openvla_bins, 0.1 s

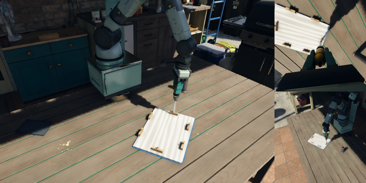R 199 -11 975, -8 84 54, -12 -55 83, 32. Camera 697, 1 -84 -55

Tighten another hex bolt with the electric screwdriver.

129 125 125 128 128 128 2
